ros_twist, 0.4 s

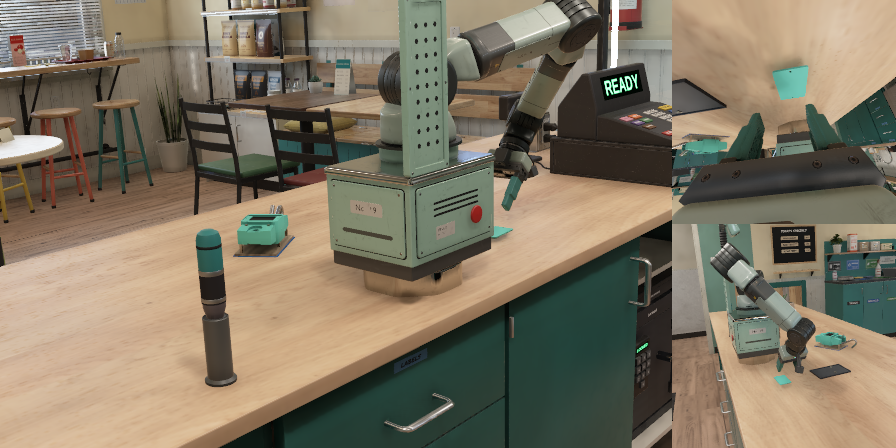R 56 -358 77, -4 66 -75, -100 -8 -1, 59. Camera -1038 1251 552, 68 -69 -26, -72 -69 -5

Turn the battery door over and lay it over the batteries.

twist: {linear: {x: -0.035, y: -0.015, z: -0.069}, angular: {x: 0.05, y: 0.03, z: -0.03}}
gripper: {position: 0.059}
